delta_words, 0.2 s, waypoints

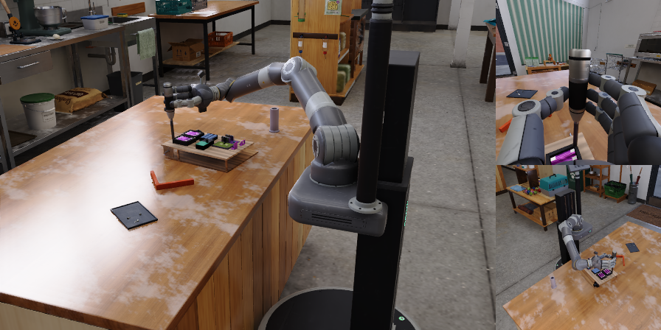R -301 531 1865, -80 0 -60, -60 2 80, 28, tips 0 -27 176, 30 24 178, 0 24 177, -30 24 178. Base. Camera 751, -1 39 92, 100 2 0

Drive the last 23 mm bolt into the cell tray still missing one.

R left 1 down 3 tipaway 0 close 14t500527489i500484495m500486495r500486495 B500500500
